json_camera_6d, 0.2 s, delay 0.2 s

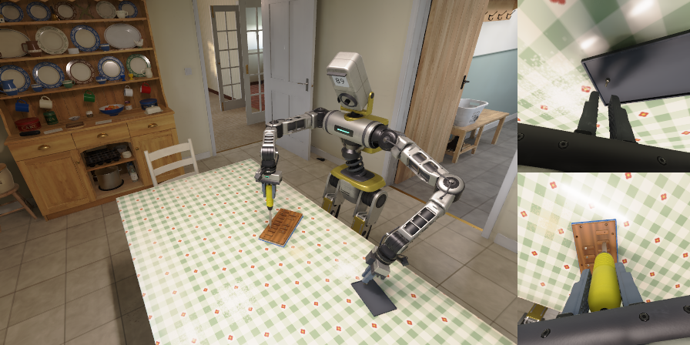R 49 103 1292, 4 89 46, -94 -12 32, 32. L 417 409 1094, -31 78 54, -25 47 -84, 15. Base. Camera 936, -5 -88 -47
{"right": {"position": [0.049, 0.103, 1.292], "rotation": [-0.339, 0.443, -0.830, -0.940, -0.119, 0.321], "gripper": 0.032}, "left": {"position": [0.417, 0.409, 1.094], "rotation": [0.915, 0.401, -0.051, -0.255, 0.475, -0.842], "gripper": 0.015}, "base": [0.000, 0.000, 0.000]}

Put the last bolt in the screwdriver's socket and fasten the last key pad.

{"right": {"position": [0.049, 0.102, 1.291], "rotation": [-0.339, 0.442, -0.830, -0.940, -0.120, 0.320], "gripper": 0.000}, "left": {"position": [0.417, 0.410, 1.095], "rotation": [0.914, 0.402, -0.053, -0.256, 0.472, -0.844], "gripper": 0.015}, "base": [0.000, 0.000, 0.000]}
